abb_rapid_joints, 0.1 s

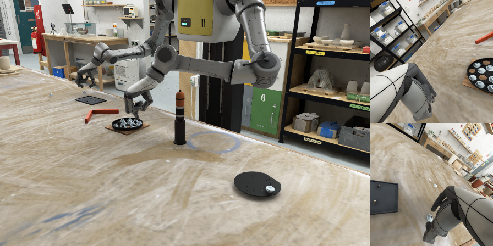R joints -26 41 9 114 18 -58 43, 367 -609 36, 1 -1 -100, 83 -56 1, 17, tips 16 28 123, 17 74 123, 7 47 80, -11 43 71. L joints 29 42 -47 113 28 -67 37, 609 162 104, 0 0 -100, -91 42 0, 0, tips 22 -48 87, 19 -51 134, 7 -48 80, -11 -43 71. Torso joints 782. Base. Camera 1237 966 457, -69 -63 -35, -68 74 1
T_ROB_R: MoveAbsJ [-26.4,40.7,8.9,113.7,17.5,-58.4,43.0], vmax, fine, tool0;
T_ROB_R: g_MoveTo 16.6;
T_ROB_R: Set_thumb [15.9,27.6,122.5];
T_ROB_R: Set_index [17.4,73.9,123.2];
T_ROB_R: Set_middle [7.1,46.8,79.7];
T_ROB_R: Set_ring [-10.7,43.4,71.1];
T_ROB_L: MoveAbsJ [29.2,41.7,-47.2,112.8,28.2,-66.5,37.3], vmax, fine, tool0;
T_ROB_L: g_MoveTo 0.0;
T_ROB_L: Set_thumb [22.5,-47.6,87.0];
T_ROB_L: Set_index [18.7,-50.9,134.3];
T_ROB_L: Set_middle [7.2,-47.5,80.4];
T_ROB_L: Set_ring [-10.5,-43.4,71.2];
Set_torso [782.0];
Set_base [0.0,0.0,0.0];

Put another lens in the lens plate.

T_ROB_R: MoveAbsJ [-26.1,40.5,8.6,113.1,17.1,-58.1,42.9], vmax, fine, tool0;
T_ROB_R: g_MoveTo 16.5;
T_ROB_R: Set_thumb [16.2,27.4,122.6];
T_ROB_R: Set_index [16.9,73.2,123.3];
T_ROB_R: Set_middle [7.1,46.8,79.8];
T_ROB_R: Set_ring [-10.7,43.8,71.8];
T_ROB_L: Set_thumb [22.4,-47.7,86.9];
T_ROB_L: Set_index [18.2,-51.8,135.2];
T_ROB_L: Set_middle [7.1,-47.4,79.9];
T_ROB_L: Set_ring [-10.5,-43.4,70.8];
Set_base [0.1,0.0,0.0];
